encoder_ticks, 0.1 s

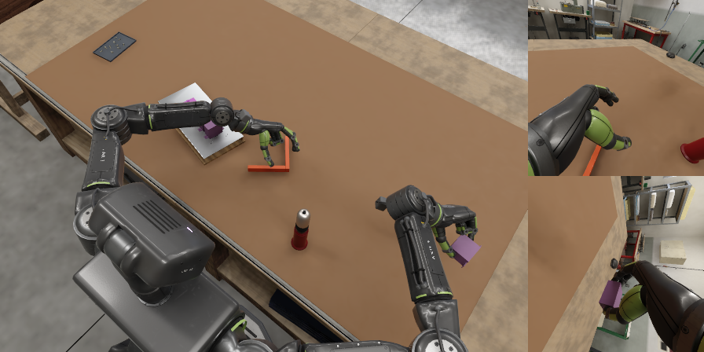R joints 105 52 -98 96 44 -95 31, 557 -410 964, -10 -70 -71, 99 -13 0, 47, tips 15 14 124, 24 76 125, 6 76 126, -10 43 56, -22 42 51. L joints 83 51 -88 93 108 -34 30, 551 105 874, -17 -69 -71, -97 25 -1, 75, tips 15 -2 124, 24 -92 126, 7 -92 125, -10 -40 66, -21 -39 59. Torso joints 287. Base. Camera -34 -308 1863, 42 35 -84, 63 -77 0
3246,2641,929,3143,2550,964,2406,47,15,14,124,24,76,125,6,76,126,-10,43,56,-22,42,51,2993,2633,1047,3108,3282,1662,2392,75,15,-2,124,24,-92,126,7,-92,125,-10,-40,66,-21,-39,59,287,0,0,2048

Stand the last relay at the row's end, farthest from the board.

3264,2635,942,3132,2561,949,2383,32,16,28,122,23,69,124,6,69,124,-10,44,55,-22,42,51,2994,2634,1047,3108,3282,1662,2393,75,15,-2,125,24,-92,125,7,-91,125,-10,-41,65,-21,-39,60,287,0,0,2048
